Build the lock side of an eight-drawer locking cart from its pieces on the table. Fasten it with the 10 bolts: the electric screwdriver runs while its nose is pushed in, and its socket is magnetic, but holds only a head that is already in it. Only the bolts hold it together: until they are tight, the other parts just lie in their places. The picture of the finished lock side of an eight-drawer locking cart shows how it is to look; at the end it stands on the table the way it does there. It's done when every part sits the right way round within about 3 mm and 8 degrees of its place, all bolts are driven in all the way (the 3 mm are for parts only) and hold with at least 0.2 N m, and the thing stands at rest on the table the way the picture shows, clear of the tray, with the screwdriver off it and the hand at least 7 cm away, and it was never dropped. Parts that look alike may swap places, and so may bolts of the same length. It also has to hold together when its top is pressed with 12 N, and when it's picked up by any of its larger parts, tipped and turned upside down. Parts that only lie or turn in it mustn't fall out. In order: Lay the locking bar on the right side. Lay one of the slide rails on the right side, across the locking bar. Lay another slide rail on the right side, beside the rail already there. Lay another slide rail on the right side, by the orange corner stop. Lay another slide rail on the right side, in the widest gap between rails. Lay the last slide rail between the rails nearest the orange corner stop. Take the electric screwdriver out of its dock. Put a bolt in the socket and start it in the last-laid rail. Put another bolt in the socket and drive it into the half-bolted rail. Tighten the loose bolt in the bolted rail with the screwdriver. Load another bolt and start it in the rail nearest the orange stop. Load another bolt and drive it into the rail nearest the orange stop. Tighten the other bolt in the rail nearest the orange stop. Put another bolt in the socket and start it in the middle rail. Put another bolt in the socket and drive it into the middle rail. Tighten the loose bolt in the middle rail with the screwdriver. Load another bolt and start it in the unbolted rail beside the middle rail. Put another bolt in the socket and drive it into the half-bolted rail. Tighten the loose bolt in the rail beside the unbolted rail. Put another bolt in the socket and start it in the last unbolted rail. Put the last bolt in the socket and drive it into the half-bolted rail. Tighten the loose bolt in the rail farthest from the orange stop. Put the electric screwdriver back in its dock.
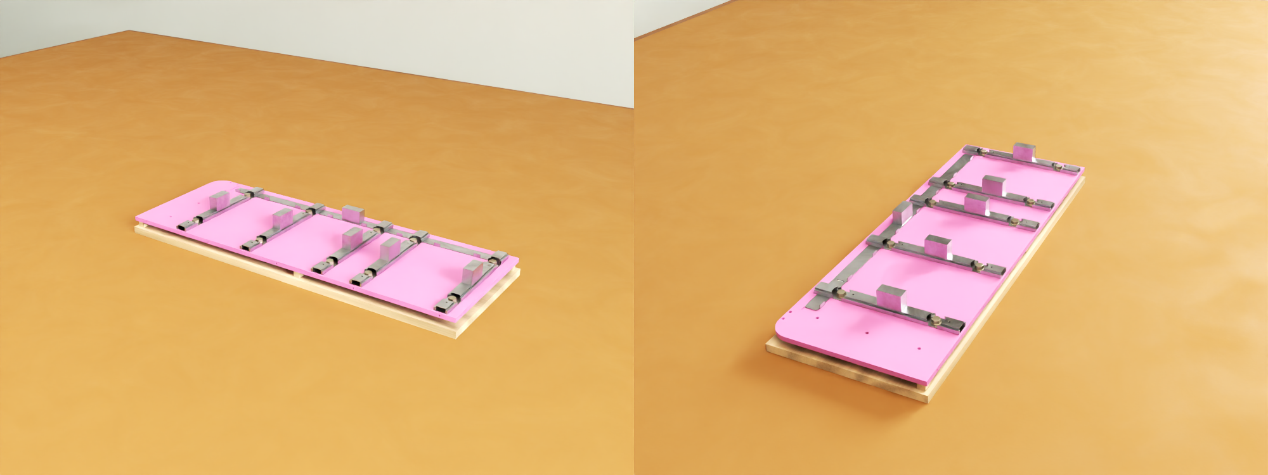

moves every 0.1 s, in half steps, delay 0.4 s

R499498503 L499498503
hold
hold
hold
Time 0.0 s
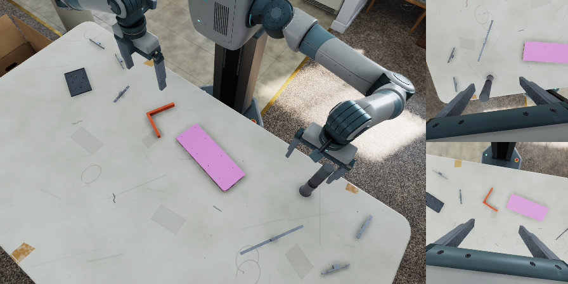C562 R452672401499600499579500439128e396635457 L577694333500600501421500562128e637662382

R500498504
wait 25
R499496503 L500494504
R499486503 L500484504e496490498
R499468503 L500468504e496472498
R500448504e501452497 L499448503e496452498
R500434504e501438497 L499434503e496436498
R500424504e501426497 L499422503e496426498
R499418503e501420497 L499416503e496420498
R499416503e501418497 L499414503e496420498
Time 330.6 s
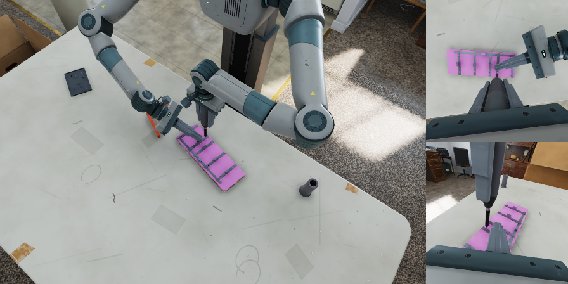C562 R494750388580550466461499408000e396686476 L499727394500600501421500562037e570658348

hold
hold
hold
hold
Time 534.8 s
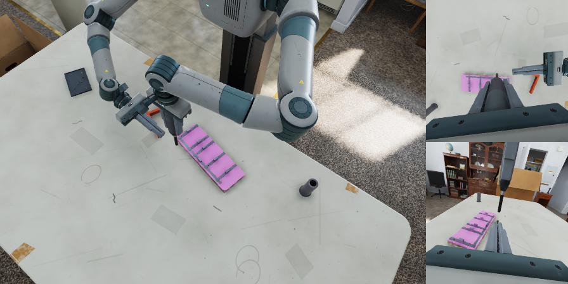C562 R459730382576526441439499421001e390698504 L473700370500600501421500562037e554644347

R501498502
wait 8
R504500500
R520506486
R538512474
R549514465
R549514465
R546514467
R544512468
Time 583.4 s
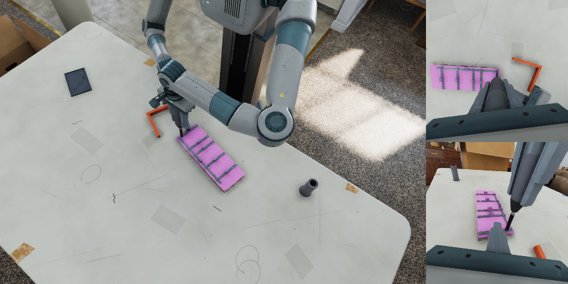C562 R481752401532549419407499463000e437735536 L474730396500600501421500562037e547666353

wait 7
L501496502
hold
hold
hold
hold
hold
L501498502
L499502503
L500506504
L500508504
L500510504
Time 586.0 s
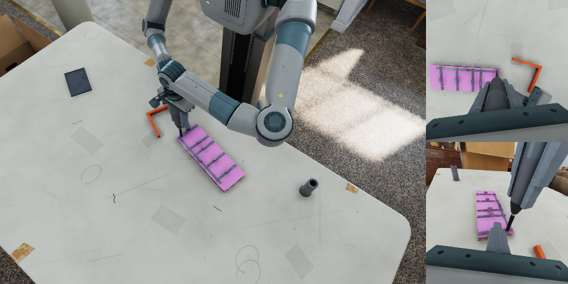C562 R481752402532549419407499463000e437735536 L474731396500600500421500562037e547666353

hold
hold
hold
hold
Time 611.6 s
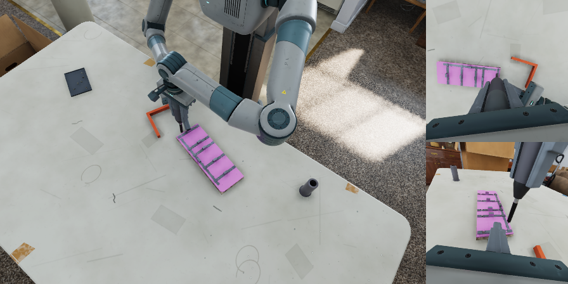C562 R481752402532549419407499463000e437736536 L477719395500600501421500562037e549660351

L607470417
L607468417
L606468420
L606470423
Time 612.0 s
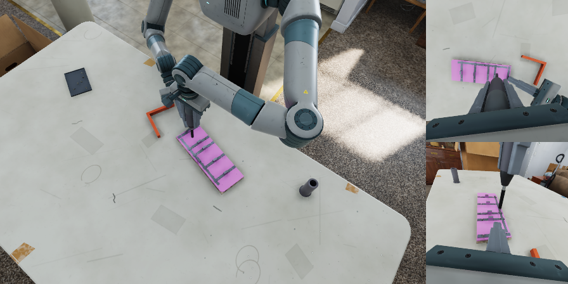C562 R481746401532550419407499463000e437736534 L491714383500600501421499562037e568655348

L606470423
L603472427e619468526
R499498503e495500496 L594474430
L575478445
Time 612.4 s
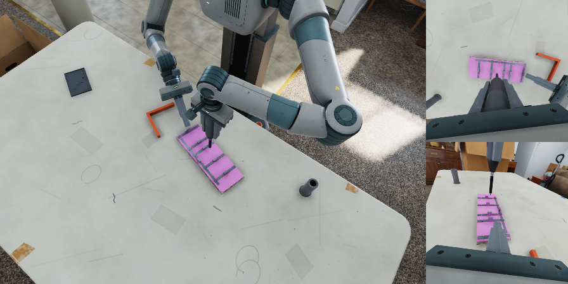C562 R481746401532550419407499463000e437736534 L508710370500600501421499562037e590651348

L553484460
L533486477
hold
hold
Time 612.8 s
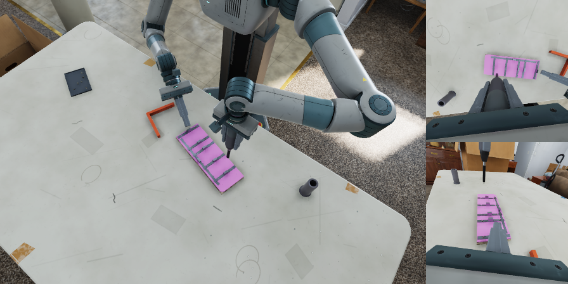C562 R482746401532550419407499463000e436735534 L525706357500600501421499562037e608647353

hold
hold
hold
L499496503
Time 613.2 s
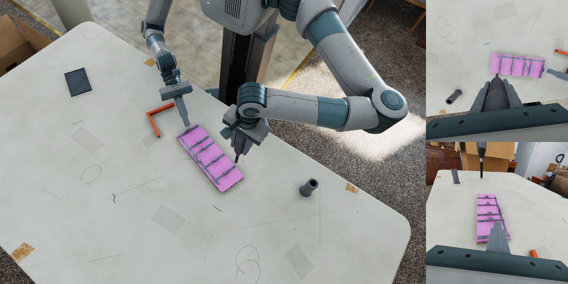C562 R481746401532550419407499463000e436736534 L528705355500600501421499562037e612646354

hold
Re472488491
Re443474485
Re420462477
Re412456472
Re415452468
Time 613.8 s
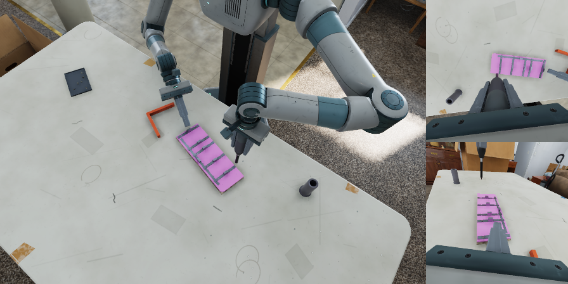C562 R481746401532550419407499463000e436735533 L528705355500600501421499562037e612646354

Re419452468
Re435458471
hold
hold
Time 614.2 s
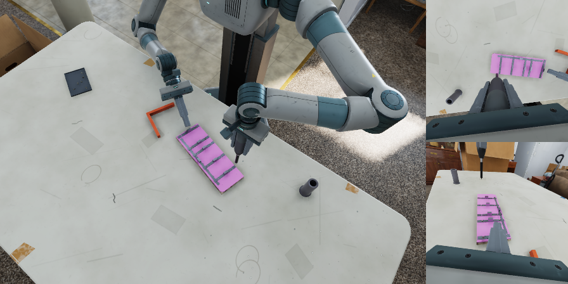C562 R482746401532550419407499463000e423729530 L527706355500600501421500562037e612646354

hold
hold
hold
hold
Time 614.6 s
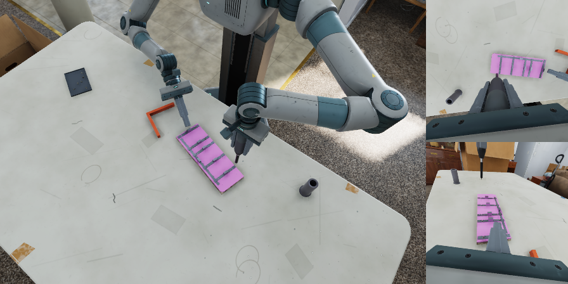C562 R482746401532550419407499463000e415724527 L528706355500600501421500562037e612646354

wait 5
R499494503
R500486504501500502500
R500482504507500505500e503502482
R501486502519498512500e506502455
R503494501533494520527
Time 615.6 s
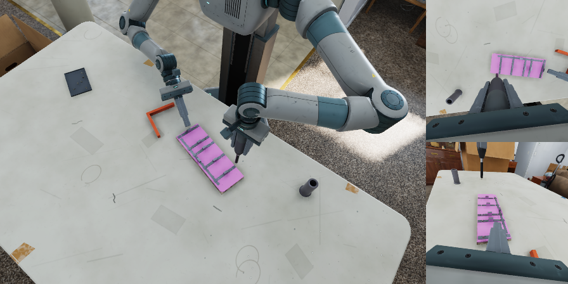C562 R482746401532550419407499462000e415724527 L528705355500600501421500562037e612646354

R505500501547490530500
R504506502561486538500
R504506507573482543500
R501504509580480546500
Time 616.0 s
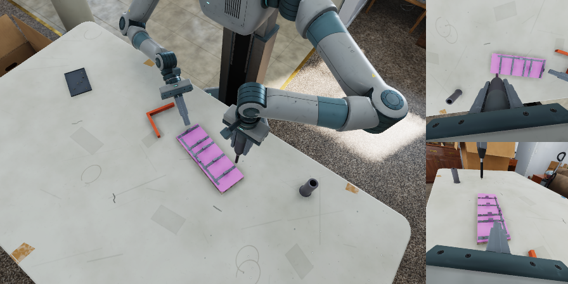C562 R482744401530558424408497462016e416724521 L528705355500600501421500562037e612646354

R503500512582478545500e524406278
R501494513577478541500e521384292
R501494513568480534500e514374324
R497498511554486526500e508382362
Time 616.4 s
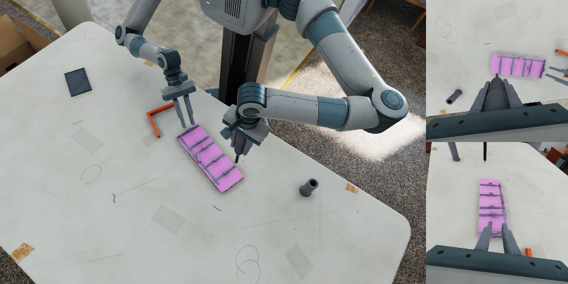C562 R482745401522582447411494454027e415717492 L528706355500600501421500562037e612646354

R498516508538492517500e505410409
R499528505521496509500e500440447
R499528505e494462473
R498520504
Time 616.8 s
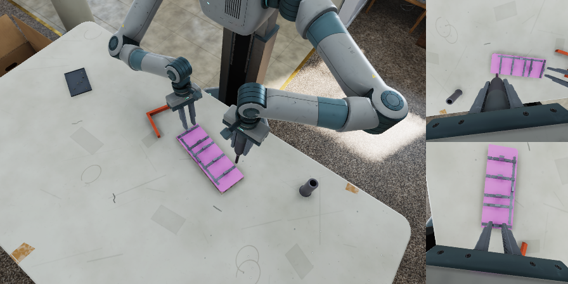C562 R483746402504599489419497441027e417699463 L528706355500600501421500562037e612646354

hold
R499504503500500500500
R501500502
hold
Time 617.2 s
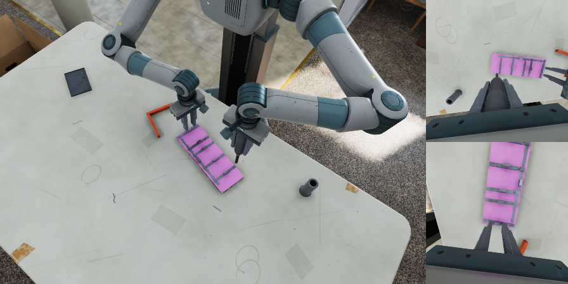C562 R483750403500600499421499439027e417691456 L528706355500600501421500562037e612646354

hold
hold
hold
hold
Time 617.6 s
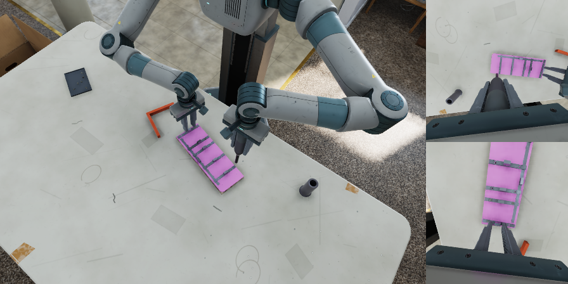C562 R483751403500600499421499439027e417691456 L528705355500600501421500562037e612646354

hold
hold
hold
hold
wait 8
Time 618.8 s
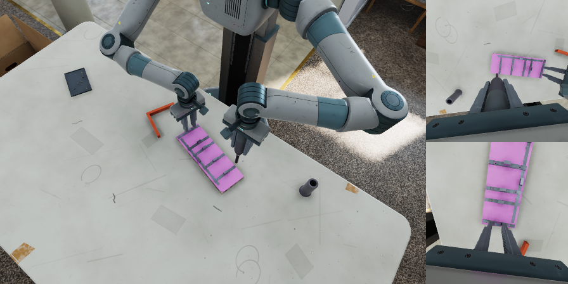C562 R483751403500600499421499439027e417691456 L528706355500600501421500562037e612646354

hold
hold
hold
hold
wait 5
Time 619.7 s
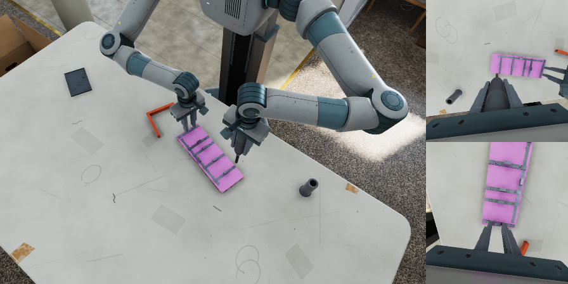C562 R483751403500600499421499439027e417691456 L528706355500600501421500562037e612646354

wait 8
R498500504500502500500
R496504505500504500500
R495510503500506500500
R495516503
R495522503500504500500
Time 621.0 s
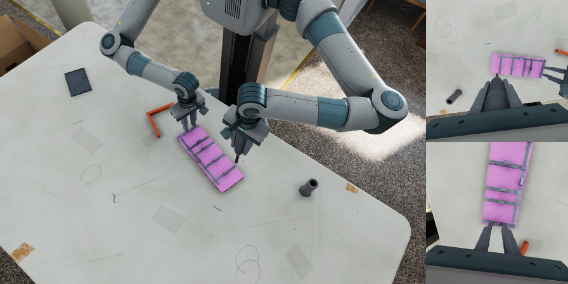C562 R483751403500600499421499439027e417691456 L528706355500600501421500562037e612646354

R498526504
R499522503
R501514502
hold
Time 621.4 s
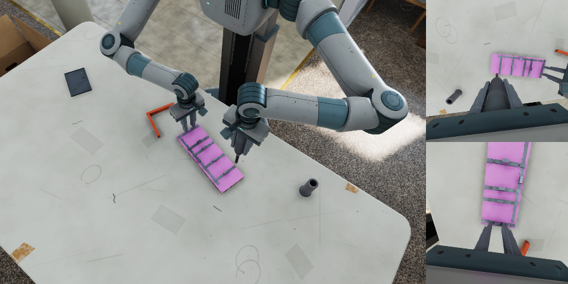C562 R482753403500600499419499441027e417692457 L528706355500600501421500562037e612646354

hold
hold
R499498503500500500473
hold
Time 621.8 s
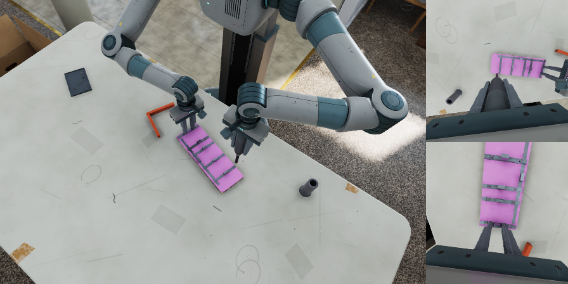C562 R482756403500600500419500442027e417693458 L528706355500600501421500562037e612646354

hold
hold
hold
hold
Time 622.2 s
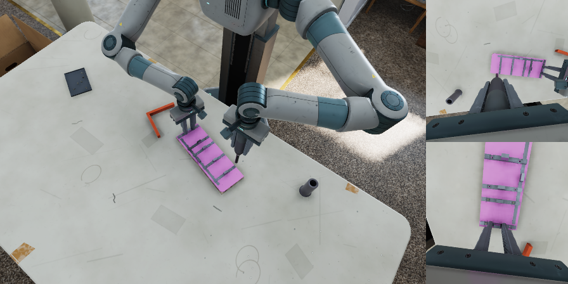C562 R482757403500600500419500442017e417693458 L528706355500600501421500562037e612646354

hold
hold
hold
hold
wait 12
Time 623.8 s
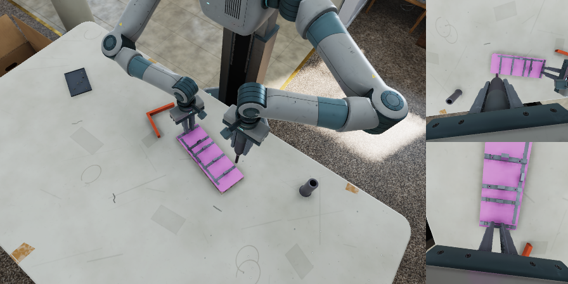C562 R482757403500600500419500442016e417693458 L528706355500600501421500562037e612646354

hold
hold
hold
hold
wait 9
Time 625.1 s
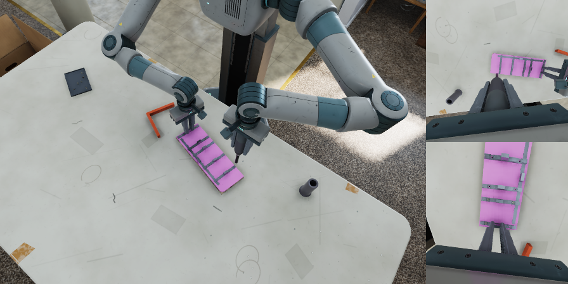C562 R482757403500600500419500442016e417693458 L528706355500600501421500562037e612646354

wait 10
R502498503500498500500
R502500503500494500500
hold
R501500502
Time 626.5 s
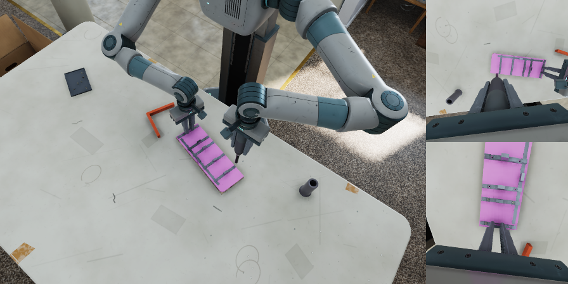C562 R482757403500600500419500442016e417693458 L528706355500600501421500562037e612646354

hold
hold
hold
hold
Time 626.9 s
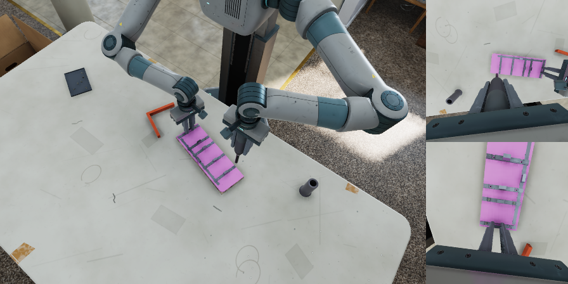C562 R482757403500600500420500440016e417693457 L528705355500600501421500562037e612646354

hold
hold
hold
hold
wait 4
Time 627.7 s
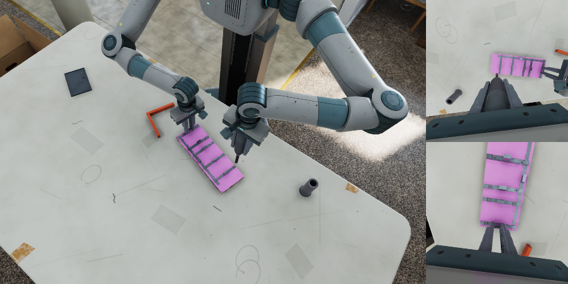C562 R482757403500600500420500440016e417693457 L528706355500600501421500562037e612646354

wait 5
R499498503499498498500
hold
hold
R501498502500498500500
